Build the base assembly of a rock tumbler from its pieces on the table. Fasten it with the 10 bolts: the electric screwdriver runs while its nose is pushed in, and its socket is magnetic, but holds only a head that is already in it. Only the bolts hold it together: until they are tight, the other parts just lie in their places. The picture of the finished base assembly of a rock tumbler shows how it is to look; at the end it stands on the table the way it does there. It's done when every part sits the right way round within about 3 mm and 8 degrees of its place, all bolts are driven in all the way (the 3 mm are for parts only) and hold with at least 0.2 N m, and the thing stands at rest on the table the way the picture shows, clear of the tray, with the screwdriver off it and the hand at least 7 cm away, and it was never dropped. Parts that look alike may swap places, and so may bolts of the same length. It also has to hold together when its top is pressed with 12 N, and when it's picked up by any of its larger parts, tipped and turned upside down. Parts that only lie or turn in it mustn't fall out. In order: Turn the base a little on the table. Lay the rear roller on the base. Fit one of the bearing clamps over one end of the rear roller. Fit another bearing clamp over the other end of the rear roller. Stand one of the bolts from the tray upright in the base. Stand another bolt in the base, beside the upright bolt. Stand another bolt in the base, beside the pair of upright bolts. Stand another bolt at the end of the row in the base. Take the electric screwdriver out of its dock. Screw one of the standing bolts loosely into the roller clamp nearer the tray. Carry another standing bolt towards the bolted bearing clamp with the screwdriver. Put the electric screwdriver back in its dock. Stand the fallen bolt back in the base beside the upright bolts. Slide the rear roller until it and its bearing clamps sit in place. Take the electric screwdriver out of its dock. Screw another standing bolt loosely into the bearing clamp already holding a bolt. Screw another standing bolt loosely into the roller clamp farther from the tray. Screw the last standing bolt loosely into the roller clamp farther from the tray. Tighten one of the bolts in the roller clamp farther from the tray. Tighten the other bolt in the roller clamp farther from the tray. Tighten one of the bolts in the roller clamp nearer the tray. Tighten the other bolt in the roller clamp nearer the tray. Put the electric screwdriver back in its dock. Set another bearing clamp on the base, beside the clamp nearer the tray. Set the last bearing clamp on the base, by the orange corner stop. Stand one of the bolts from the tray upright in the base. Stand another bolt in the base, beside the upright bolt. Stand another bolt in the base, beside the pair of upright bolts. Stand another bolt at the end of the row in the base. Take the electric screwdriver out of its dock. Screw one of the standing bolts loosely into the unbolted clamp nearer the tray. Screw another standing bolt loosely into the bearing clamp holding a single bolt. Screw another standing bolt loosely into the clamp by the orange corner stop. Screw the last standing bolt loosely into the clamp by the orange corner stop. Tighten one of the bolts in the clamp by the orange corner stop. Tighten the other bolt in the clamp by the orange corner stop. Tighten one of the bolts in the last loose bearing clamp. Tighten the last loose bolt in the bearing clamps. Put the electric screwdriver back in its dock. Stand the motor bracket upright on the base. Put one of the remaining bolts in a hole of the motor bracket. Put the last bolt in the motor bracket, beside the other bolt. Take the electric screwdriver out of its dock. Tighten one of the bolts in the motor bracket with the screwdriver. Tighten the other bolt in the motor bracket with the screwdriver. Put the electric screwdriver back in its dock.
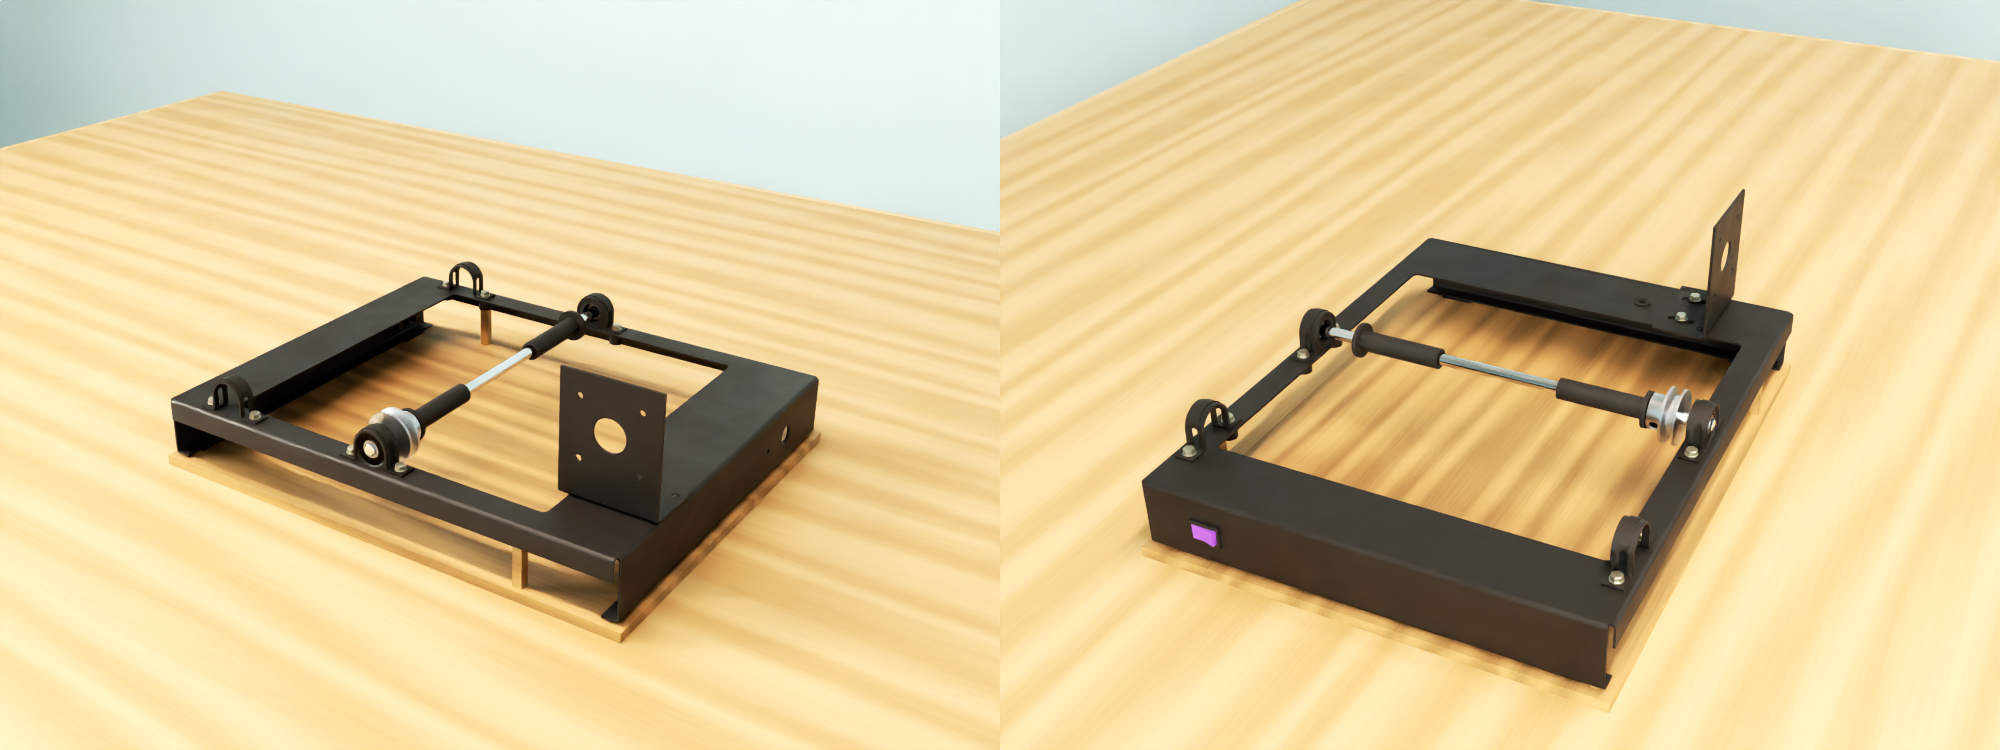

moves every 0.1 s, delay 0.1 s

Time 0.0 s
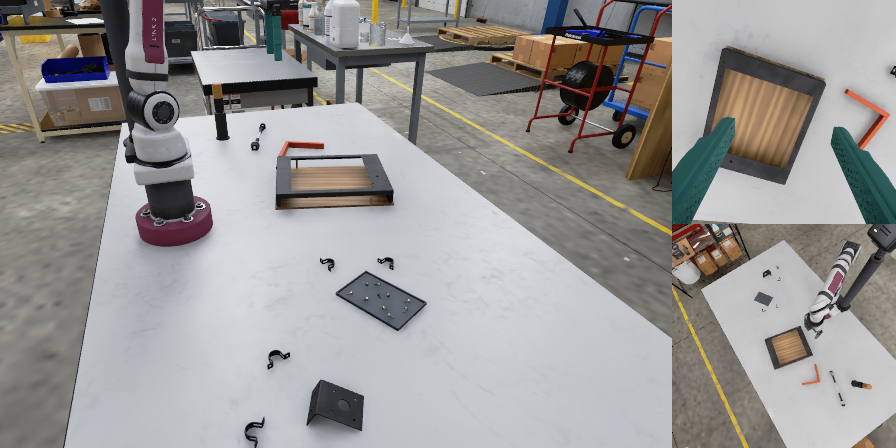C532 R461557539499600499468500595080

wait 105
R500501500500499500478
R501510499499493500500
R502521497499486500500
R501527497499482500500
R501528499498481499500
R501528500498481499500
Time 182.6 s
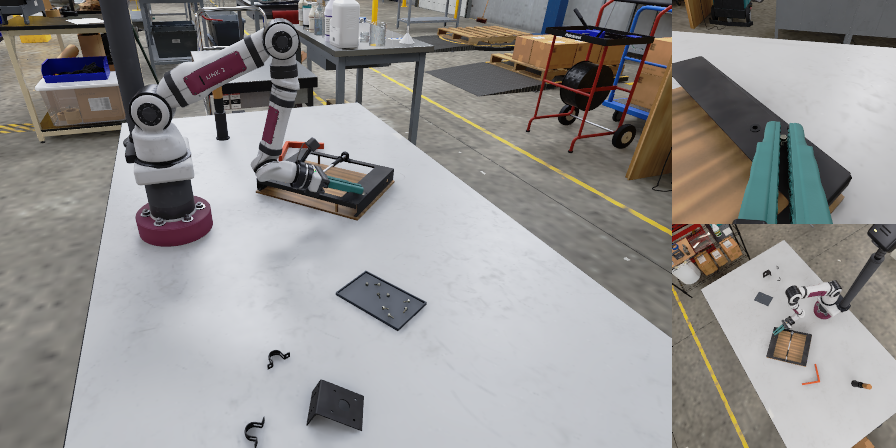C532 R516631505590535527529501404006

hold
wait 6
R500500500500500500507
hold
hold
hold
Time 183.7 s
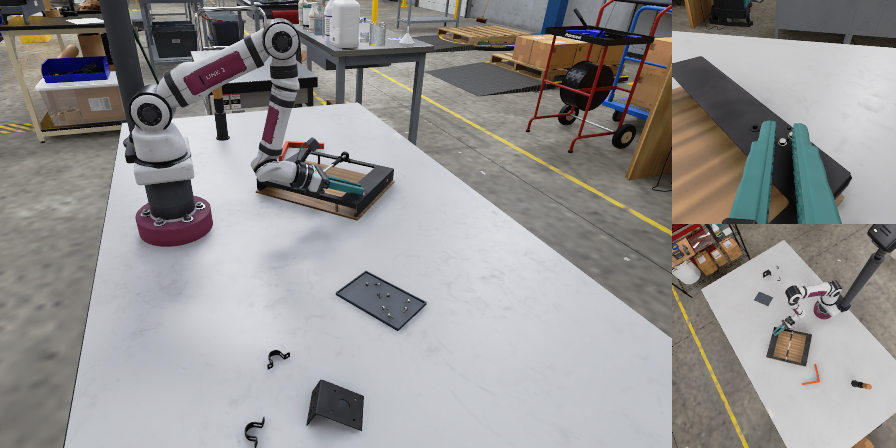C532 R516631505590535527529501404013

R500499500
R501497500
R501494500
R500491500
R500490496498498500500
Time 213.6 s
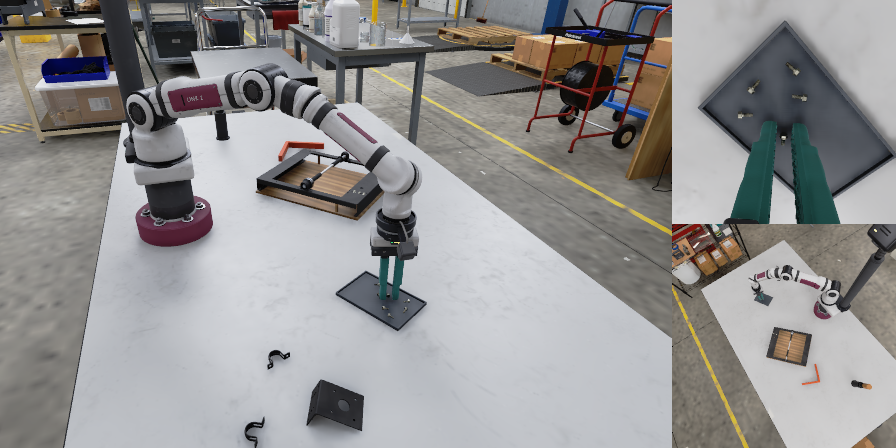C532 R525643414500600500400500499012

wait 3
R500504500
R500505500
R499505500
hold
hold
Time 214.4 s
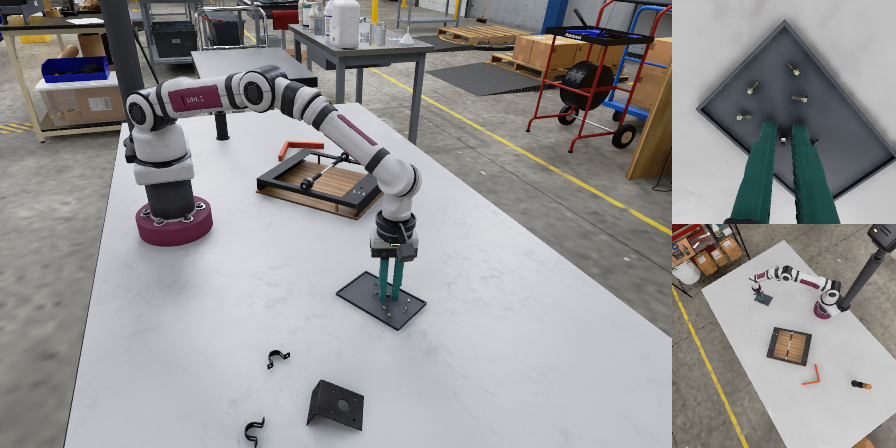C532 R525644414500600500400500499012

hold
hold
hold
hold
R500501499
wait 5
R500501500500499500497
hold
hold
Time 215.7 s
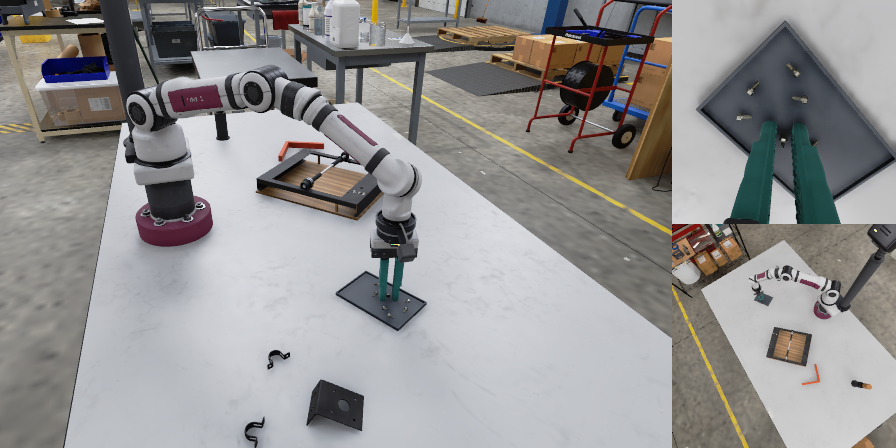C532 R525644414500600500400500498012

R500501500500500500497
hold
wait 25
R500499501500501500497
R499494504501503501500
R499489508502506501500
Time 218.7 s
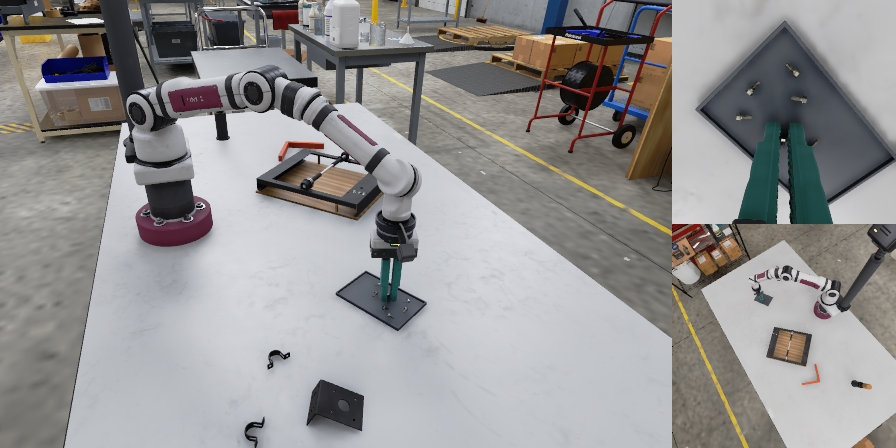C532 R525643414500600500400500499006

R499489513503510502500
R498491517505514503500
R496492520506516504500
R496492521506517504500
R497492522506517505500
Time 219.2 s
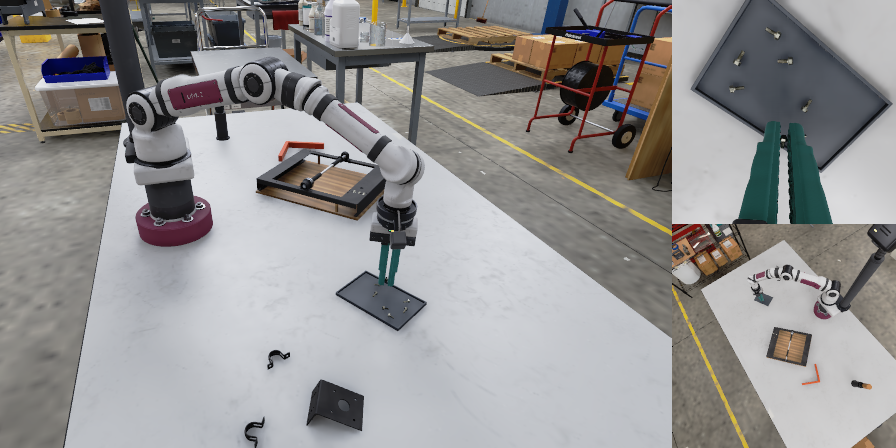C532 R524639421497600506402495519006

R497493523506518506500
R496494522506518506500
R495495521506517506500
R495495522506517507500
R495495523505517508500
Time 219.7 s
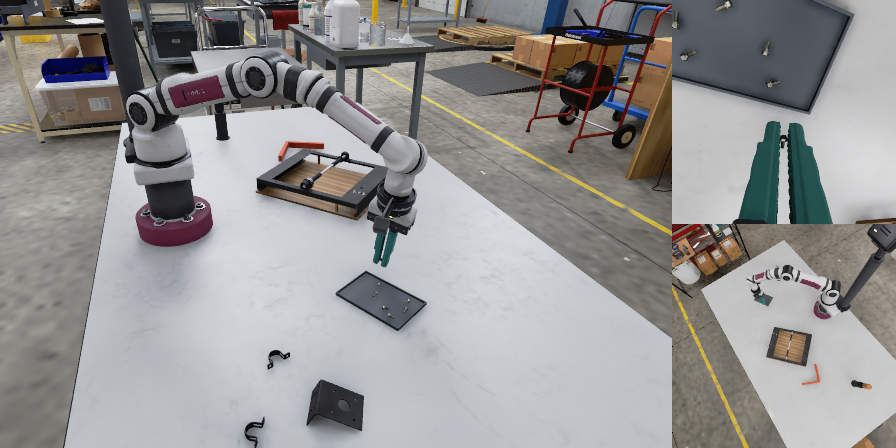C532 R522635432492598517412485545006

R496495523505517508500
R496496523505517508500
R496496523505516509500
R496495522505516509500
R496495522505516509500
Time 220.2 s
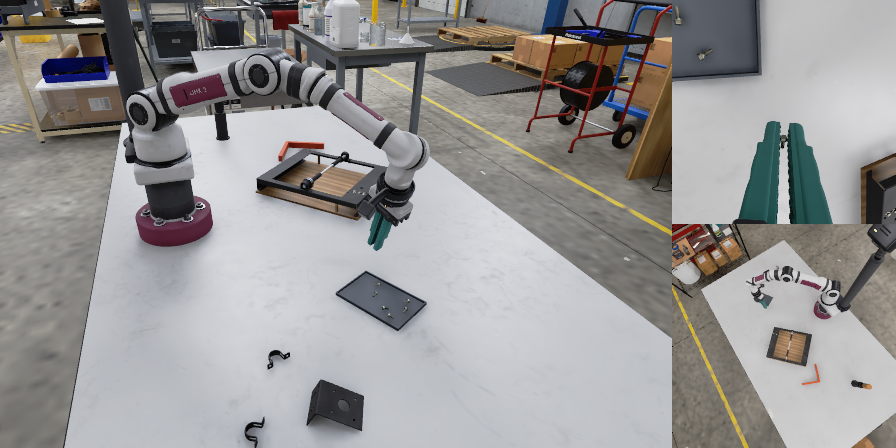C532 R520632445484594530436467570006

R496496522505516510500
R496496523504515511500
R496496523504515511500
R496496523504515511500
R497496522504515512500
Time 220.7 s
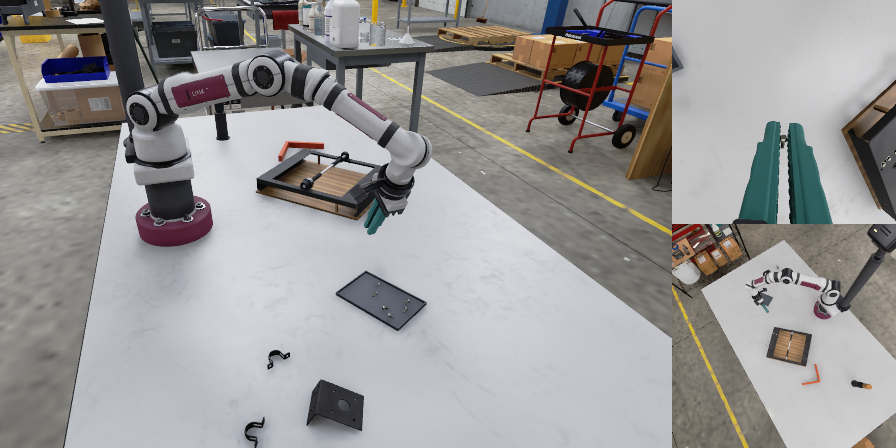C532 R518630457478588542466453581006

R497496521504514513500
R497497521504514513500
R496497521503514513500
R494497521503513514500
R494498522503513514500
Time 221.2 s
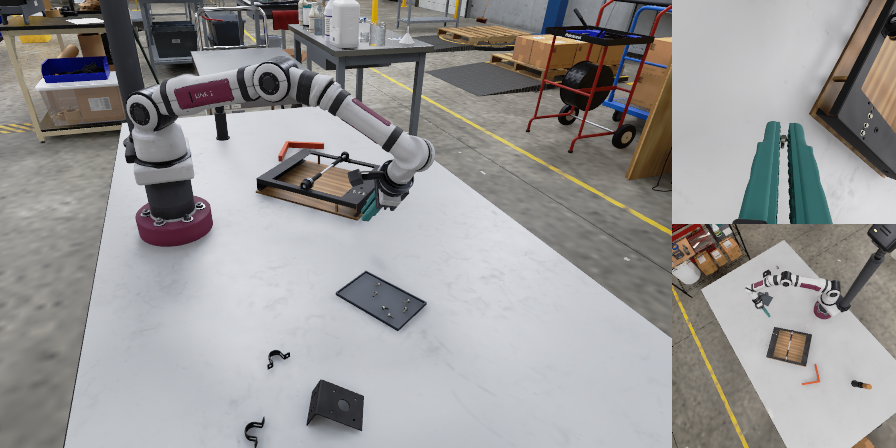C532 R516628468471580553501444583006

R496499522502513514500
R496499522502512515500
R496498522502512515500
R496498523502511515500
R496498522502511516500
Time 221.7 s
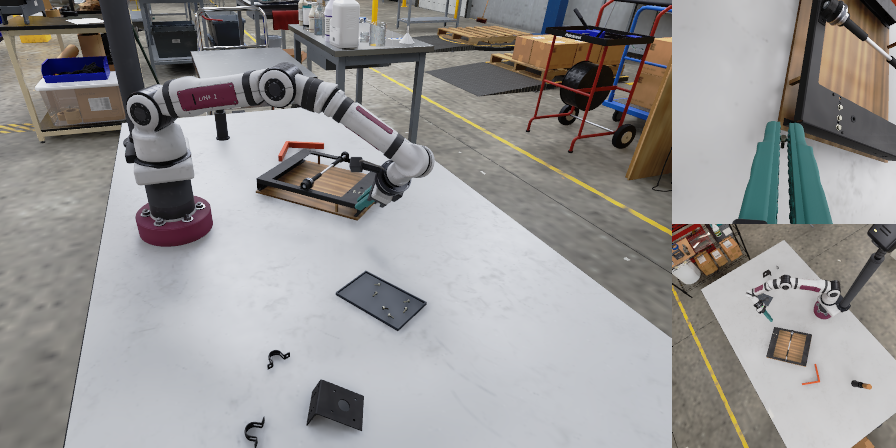C532 R513627480465569563534447577006

R496498521501510516500
R496498521501510516500
R496498521501510517500
R495499521501509517500
R495500521500508517500
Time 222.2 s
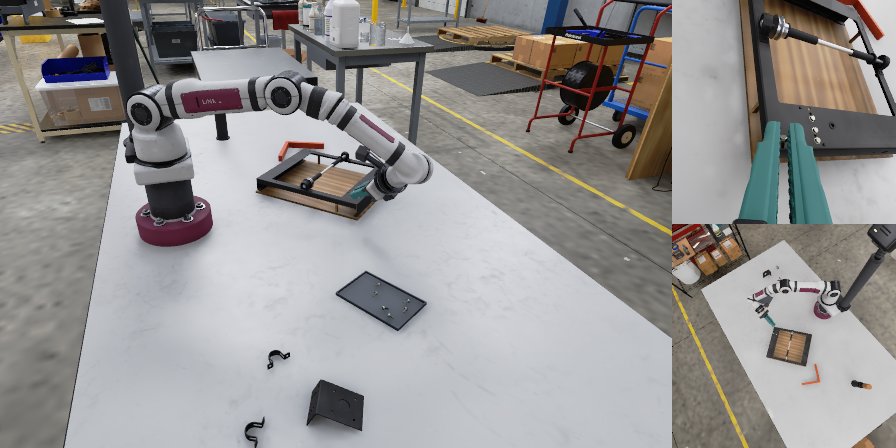C532 R511626492459557571563461567006

R496501521500508517500
R497500521500508517500
R497500521500507517500
R497500520499506516500
R497502518499505514500
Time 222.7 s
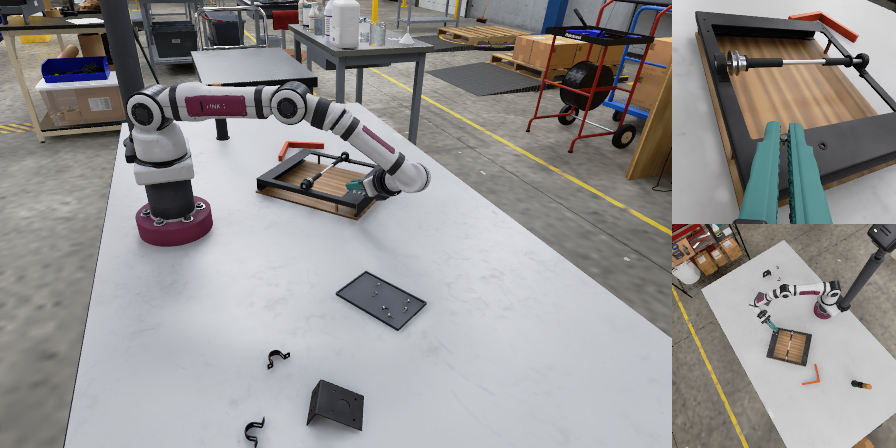C532 R509626502454545577579482558006

R498504513500503511500
R499506508500502507500
R499508505500502504500
R500508502
hold
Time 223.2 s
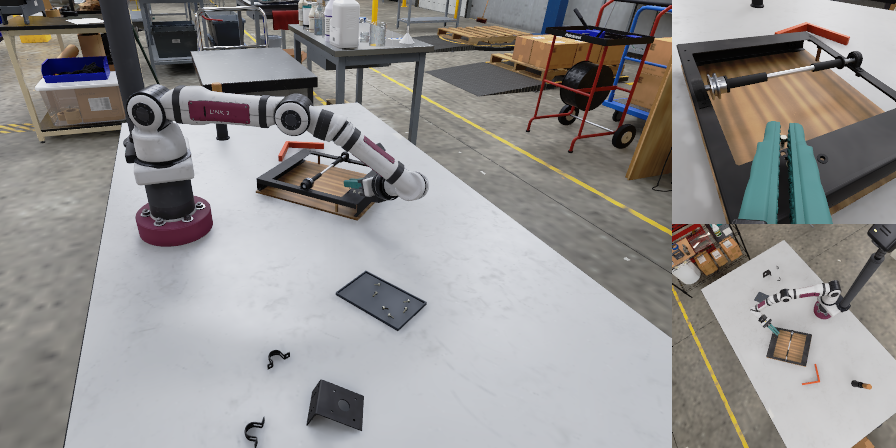C532 R508629509451536579585500553006

hold
hold
hold
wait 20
R501500500
R501501500
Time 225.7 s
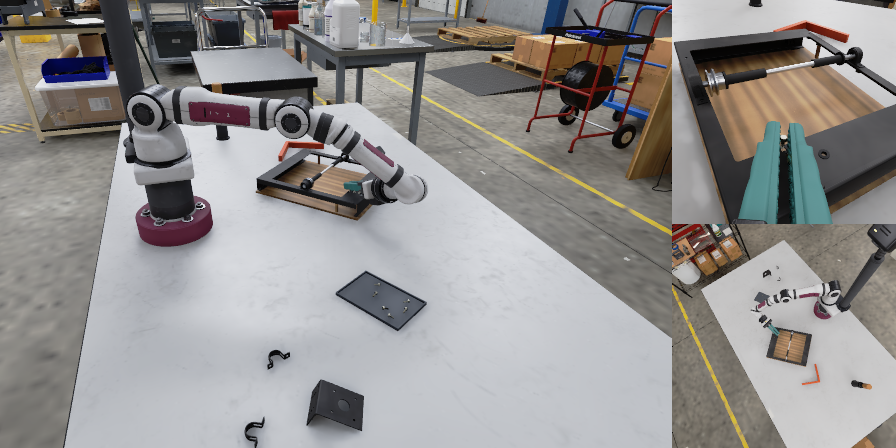C532 R508630509451536579585500553006

R500502500
R500503500
hold
R500502501
hold
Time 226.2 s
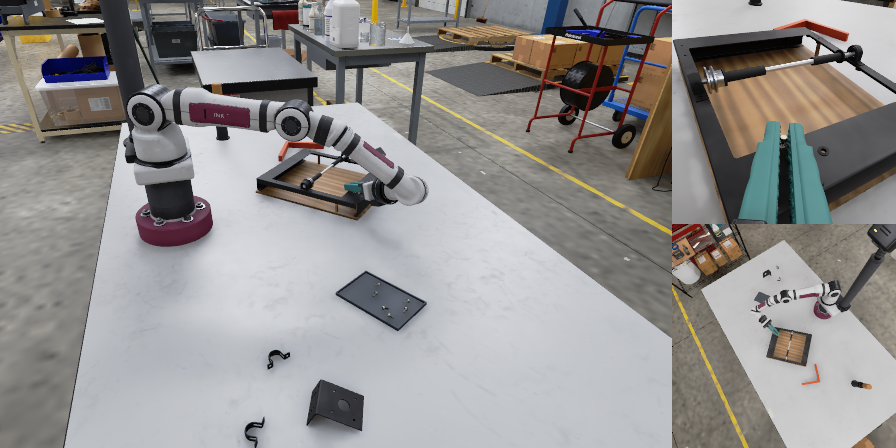C532 R508630509451536579585500553006

hold
hold
hold
hold
hold
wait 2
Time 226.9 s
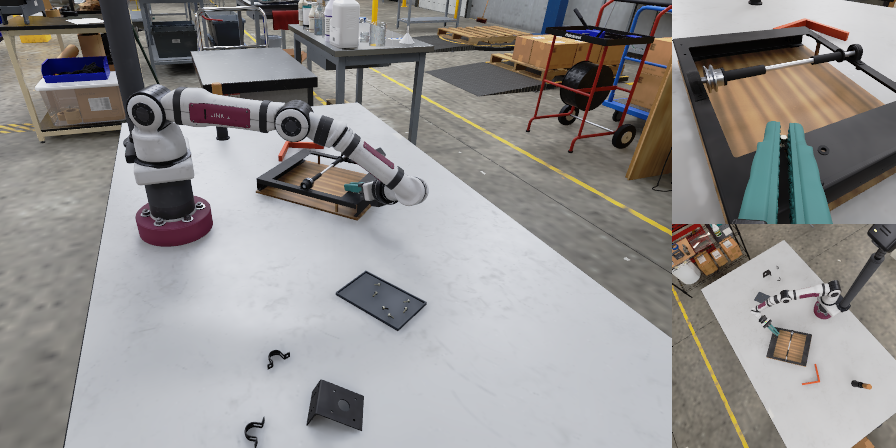C532 R508631509451536579585500553006

hold
hold
hold
hold
hold
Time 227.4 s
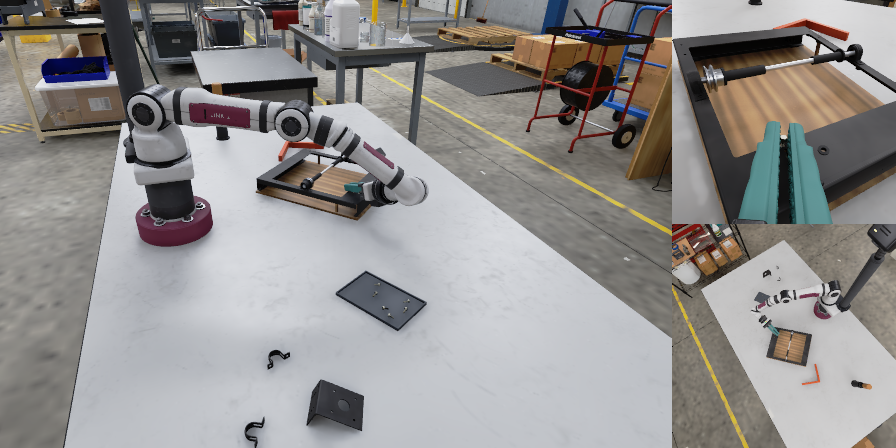C532 R508631509451536579585500553006

hold
hold
hold
hold
hold
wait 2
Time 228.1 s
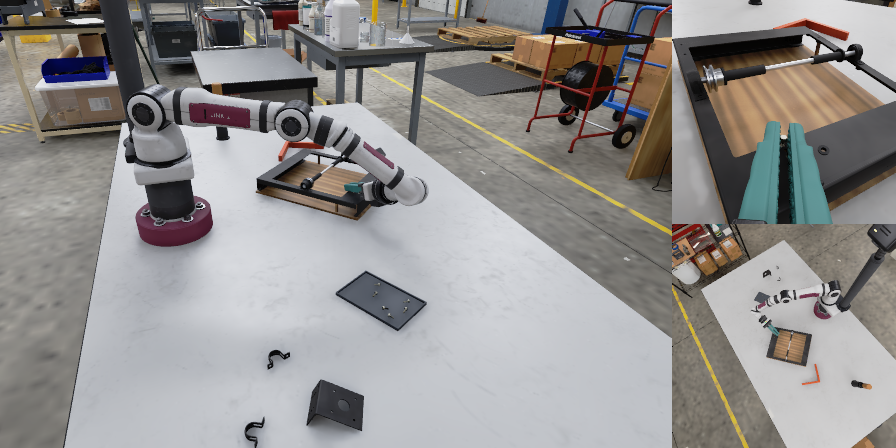C532 R508631509451536579585500553006

hold
hold
hold
hold
hold
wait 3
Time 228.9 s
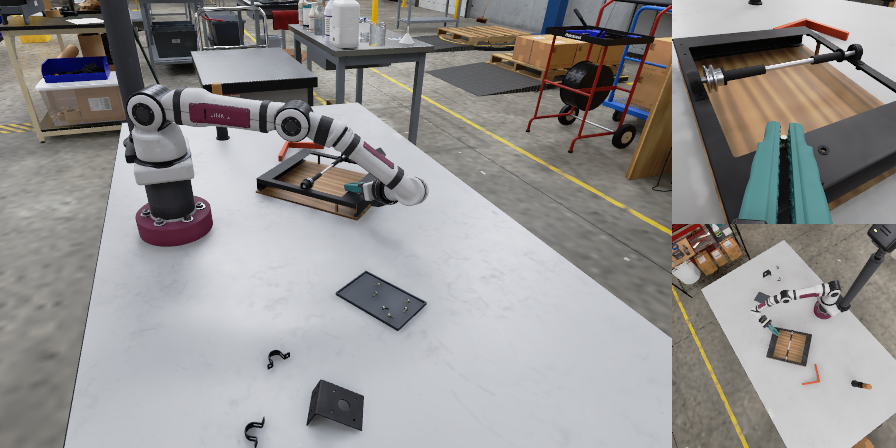C532 R508631509451536579585500553006

hold
hold
hold
hold
hold
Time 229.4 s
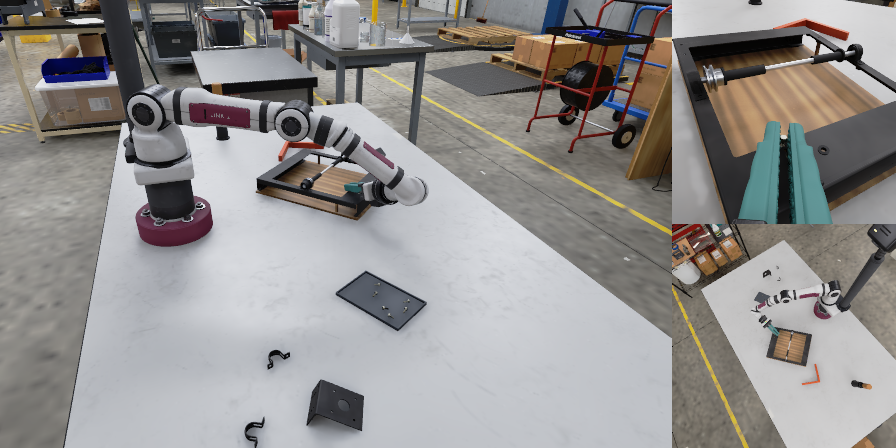C532 R508631509451536579585500553006

hold
hold
R499500501500500500507
hold
hold
R500500500
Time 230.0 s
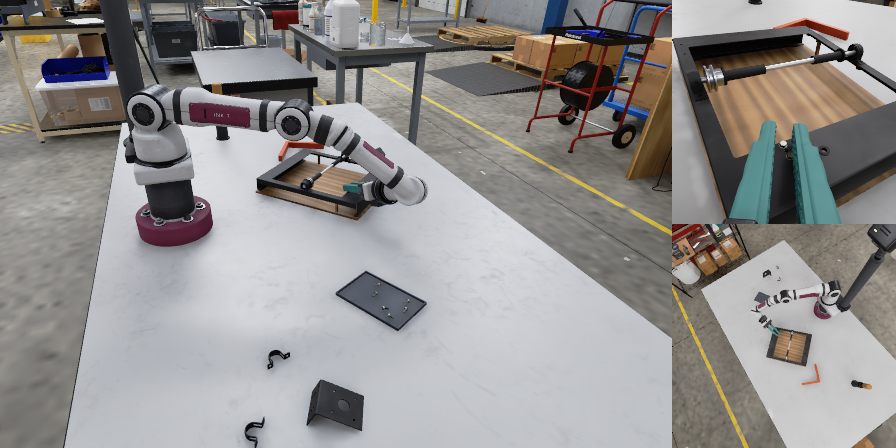C532 R508631509451536579585500553013

R500499500
R500497500
R499495500
R499492500
R499489501
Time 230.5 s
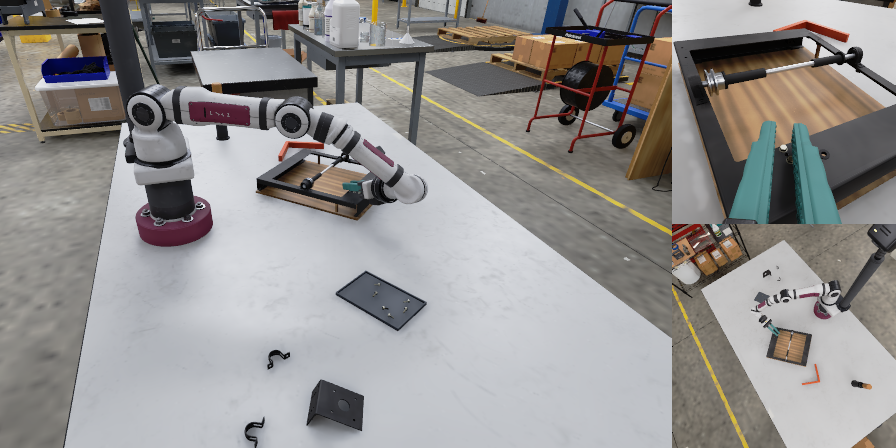C532 R508630509451536579585500553013

R493487508501500503500
R486485517501500505540
R479483525501500507540
R475482530501501508540
R470483535500502508540
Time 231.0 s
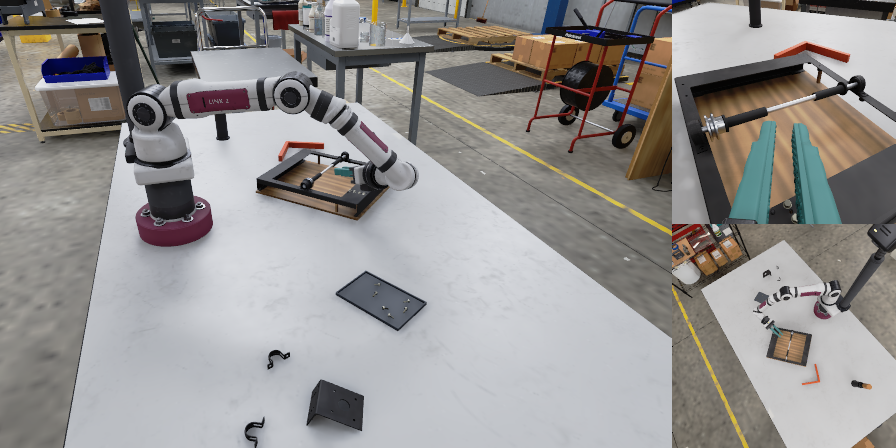C532 R501622518449531580585506552020

R467483537499502508540
R466484538498501507528
R465485538497501506500
R464486538496501504500
R464486537496501502500
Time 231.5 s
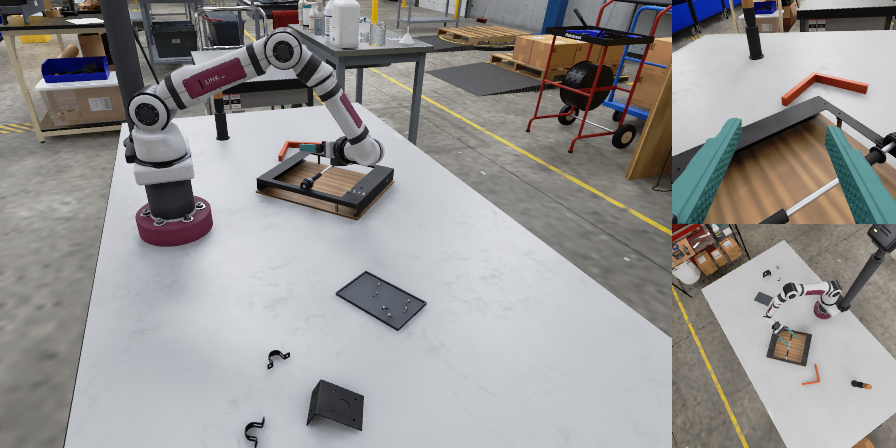C532 R484613537449528581586518548070

R465487537495501500500
R466487538494500499500
R466487539494499497500
R466486539495499496500
R465486540496499495500
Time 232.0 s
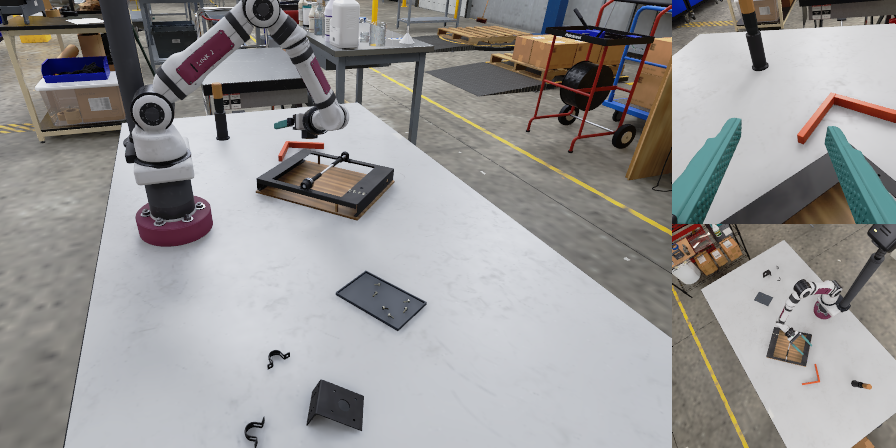C532 R465607558450538578587520545070

R465487541496499494500
R466488540496499493500
R467489539497499493500
R468490538498499493500
R468490537499500493500
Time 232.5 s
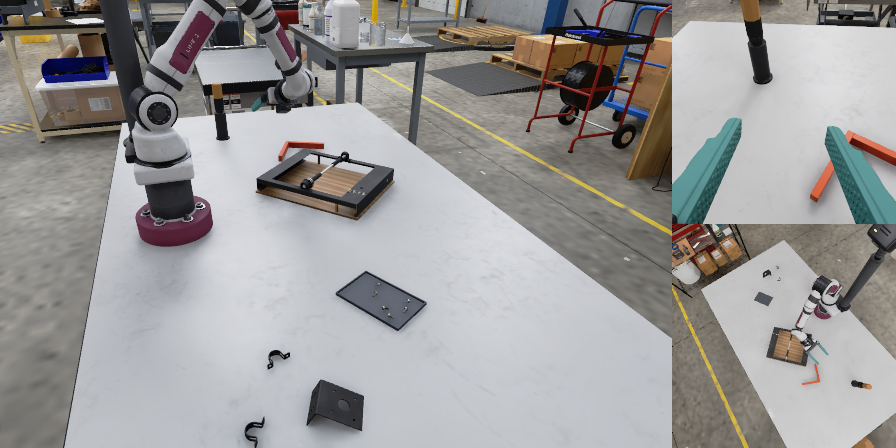C532 R449601577454549574588514545070

R466489539500500493500
R465489541500500494500
R465489541500501495500
R465491540501502495500
R466493540501503496500
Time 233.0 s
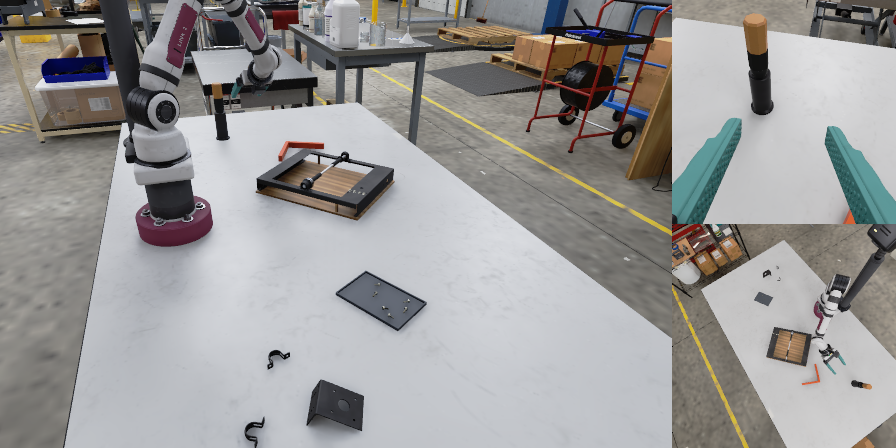C532 R429596599461556573589504545070

R467494542501504497500
R467494542501505498500
R467493540502505499500
R469494536502505500500
R472495532501505501500
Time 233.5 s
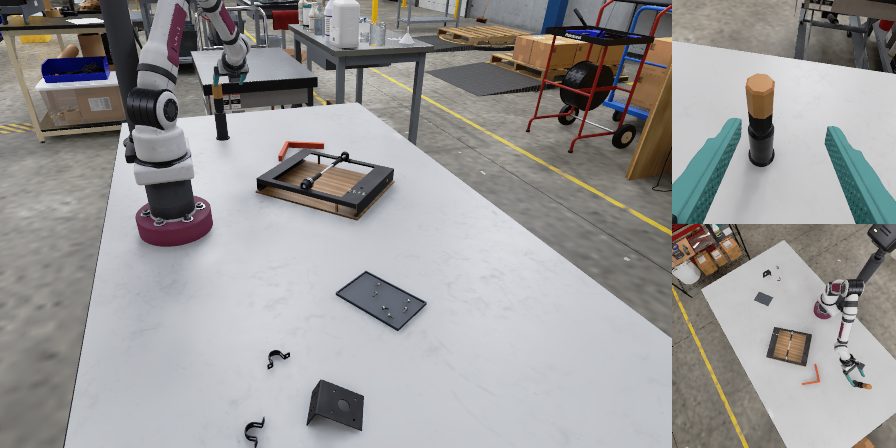C532 R411593620469557576592499538070

R475496527501504501500
R480497521501504501500
R488499512
hold
hold
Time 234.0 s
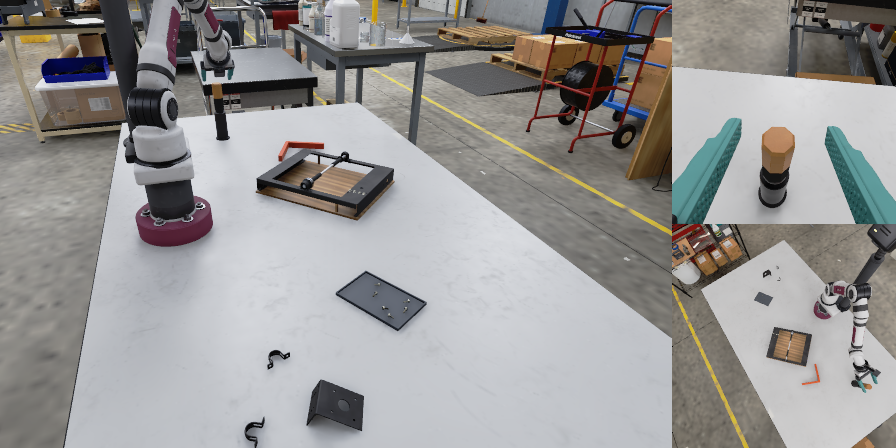C532 R401592631473556578595500532070

hold
hold
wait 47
R500501500500500500480
R500509496500498500500
R500519492500496500500
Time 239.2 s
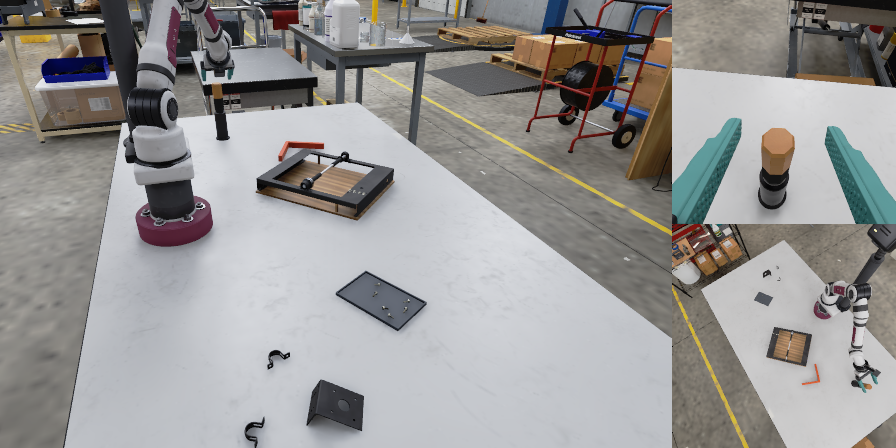C532 R401592631473556578595500532066

R499526495500496501500
R498529501500497501500
R497530505
R497528506
R498523506
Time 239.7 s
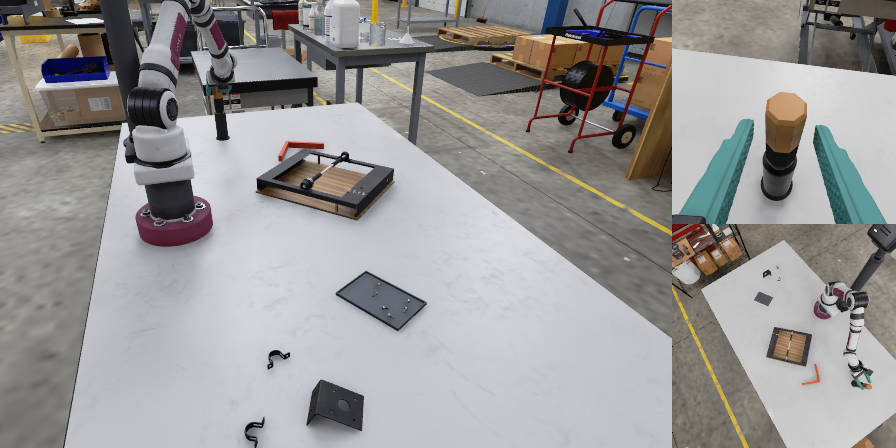C532 R400605630468556577593501538050

R498519505
R498515504
R498512503
R499508502
hold
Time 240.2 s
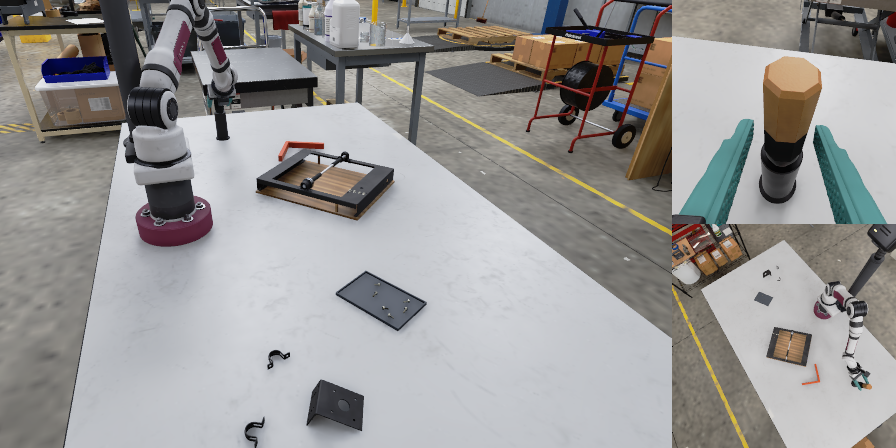C532 R399614632468556577593501537050

hold
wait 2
R500500500501500500460
R500500500501500500460
R500500500500500500460
R500500500500500500465
